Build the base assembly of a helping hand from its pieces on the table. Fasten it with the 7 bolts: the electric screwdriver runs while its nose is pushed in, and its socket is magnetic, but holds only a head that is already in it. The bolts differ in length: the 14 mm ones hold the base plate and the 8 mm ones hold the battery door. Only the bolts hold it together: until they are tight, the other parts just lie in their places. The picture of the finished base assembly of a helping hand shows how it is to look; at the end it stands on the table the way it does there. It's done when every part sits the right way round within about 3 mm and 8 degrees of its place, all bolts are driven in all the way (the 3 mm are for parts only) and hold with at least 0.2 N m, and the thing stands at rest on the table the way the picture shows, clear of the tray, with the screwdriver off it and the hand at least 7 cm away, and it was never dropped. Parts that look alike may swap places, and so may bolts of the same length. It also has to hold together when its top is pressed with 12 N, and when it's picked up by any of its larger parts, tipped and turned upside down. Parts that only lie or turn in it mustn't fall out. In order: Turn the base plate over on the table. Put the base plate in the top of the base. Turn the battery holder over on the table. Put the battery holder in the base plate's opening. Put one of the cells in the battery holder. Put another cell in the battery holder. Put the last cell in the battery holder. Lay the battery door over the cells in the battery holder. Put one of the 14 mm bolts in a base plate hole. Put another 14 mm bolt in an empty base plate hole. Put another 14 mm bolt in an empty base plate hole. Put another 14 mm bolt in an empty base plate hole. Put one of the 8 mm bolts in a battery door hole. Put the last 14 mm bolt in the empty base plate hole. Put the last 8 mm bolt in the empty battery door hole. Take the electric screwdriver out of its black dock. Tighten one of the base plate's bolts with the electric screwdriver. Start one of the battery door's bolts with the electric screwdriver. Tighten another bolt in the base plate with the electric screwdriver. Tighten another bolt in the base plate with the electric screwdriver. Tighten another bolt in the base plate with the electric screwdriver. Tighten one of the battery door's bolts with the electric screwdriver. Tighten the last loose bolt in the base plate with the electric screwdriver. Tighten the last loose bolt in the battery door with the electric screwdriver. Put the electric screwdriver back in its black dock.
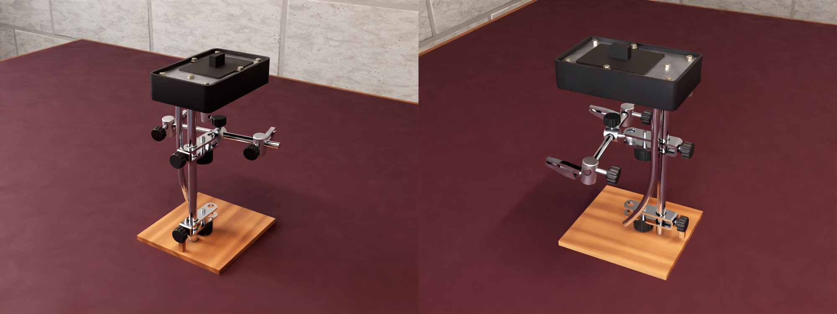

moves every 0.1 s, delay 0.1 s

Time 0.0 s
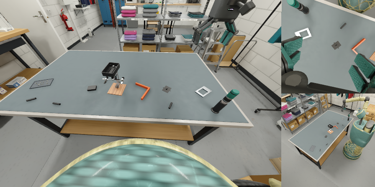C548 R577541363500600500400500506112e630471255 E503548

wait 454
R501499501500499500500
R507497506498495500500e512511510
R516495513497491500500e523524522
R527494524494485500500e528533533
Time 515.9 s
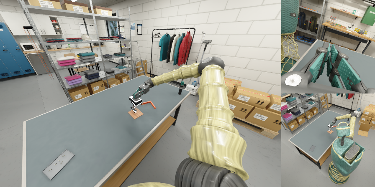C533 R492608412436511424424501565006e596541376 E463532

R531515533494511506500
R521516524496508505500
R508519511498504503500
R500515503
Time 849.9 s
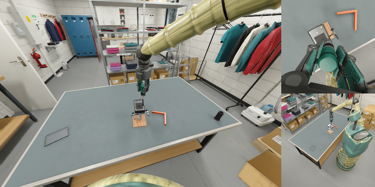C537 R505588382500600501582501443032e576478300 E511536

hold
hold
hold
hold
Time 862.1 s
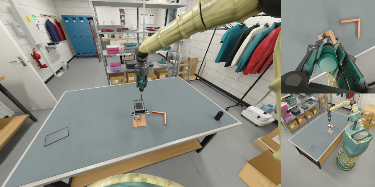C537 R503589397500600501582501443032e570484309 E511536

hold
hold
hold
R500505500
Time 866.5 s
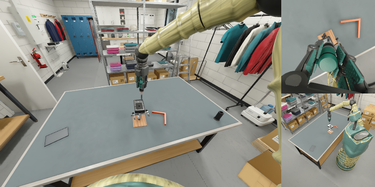C537 R503590397500600501582501443032e569483309 E511536

hold
hold
hold
hold
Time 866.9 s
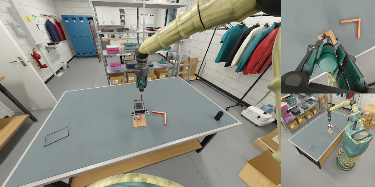C537 R503590397500600501582501443032e569483309 E511536

hold
hold
hold
hold
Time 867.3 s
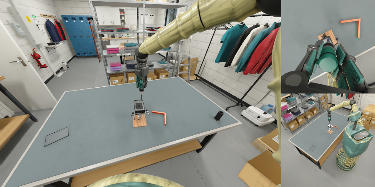C537 R503590397500600501582501443032e569483309 E511536

hold
hold
hold
hold
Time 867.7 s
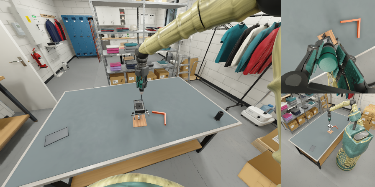C537 R503590397500600501582501443032e569483309 E511536

hold
hold
hold
hold
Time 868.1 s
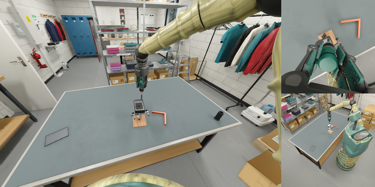C537 R503590397500600501582501443032e569483309 E511536

hold
hold
hold
hold
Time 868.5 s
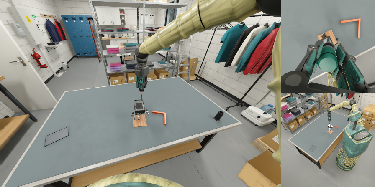C537 R503590397500600501582501443032e569483309 E511536

hold
hold
hold
hold
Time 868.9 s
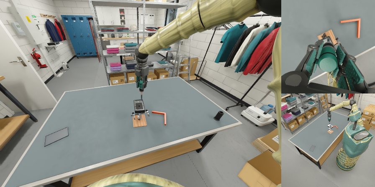C537 R503590397500600501582501443032e569483309 E511536

R500500500
R500495500
R500491499
R499487499
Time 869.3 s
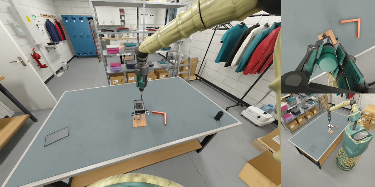C537 R503589396500600501582501443032e569483308 E511536

R494485495
R487490489
R484496487
R484499489
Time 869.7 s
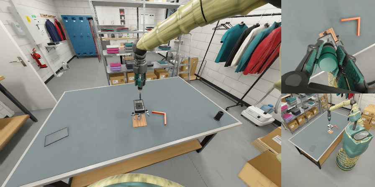C537 R499584393500600501582501443032e568481306 E511536

R490499493
hold
hold
hold
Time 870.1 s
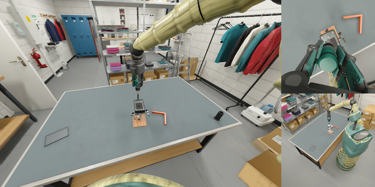C537 R496584391500600501582501443032e565480304 E511536

hold
hold
hold
R500499499
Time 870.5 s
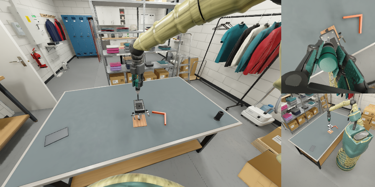C537 R496584391500600501582501443032e566480305 E511536

hold
hold
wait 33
R500501501
R501505504
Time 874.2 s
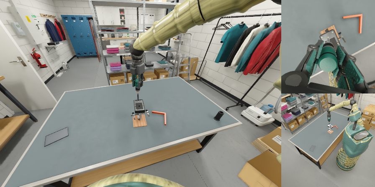C537 R496585391500600501582501443032e566480305 E511536

R502507505
R501506503
R500504500
hold
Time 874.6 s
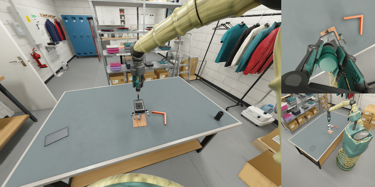C537 R496587393500600501582501443032e565481306 E511536

hold
hold
hold
hold
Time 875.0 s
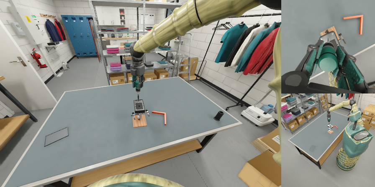C537 R496587392500600501582501443032e565481306 E511536

hold
hold
hold
hold
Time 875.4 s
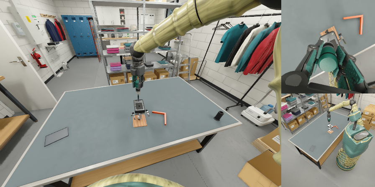C537 R496587392500600501582501443032e565481306 E511536

hold
R500502500
R501503500
R501504500
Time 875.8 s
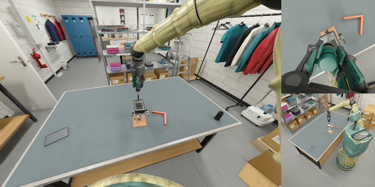C537 R496587393500600501582501443032e565481306 E511536

hold
R500504500
hold
R500504499
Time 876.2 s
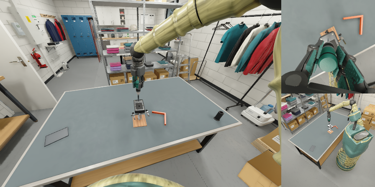C537 R496588393500600501582501443032e565481307 E511536

R500505500
hold
hold
R500503500
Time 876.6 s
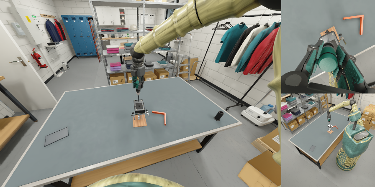C537 R496588393500600501582501443032e565481307 E511536

R500504500
hold
R500504500
hold
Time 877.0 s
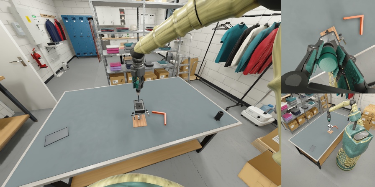C537 R496589393500600501582501443032e565481307 E511536

R500504500
hold
hold
R500504500
